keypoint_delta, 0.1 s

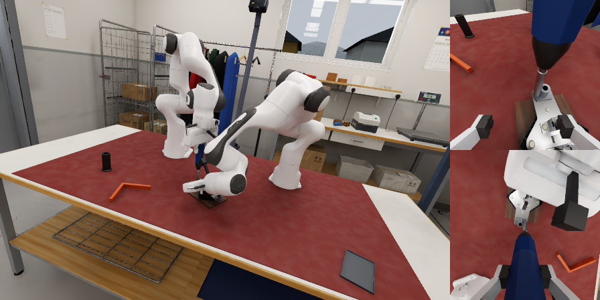R -65 357 932, 0 100 0, -54 0 -84, 34. L -49 497 870, -52 46 72, 81 -1 59, 80. Camera 576, 5 35 94, 99 -13 0

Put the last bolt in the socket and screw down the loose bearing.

R500505500494500492505500508 L500501500497502498504500503
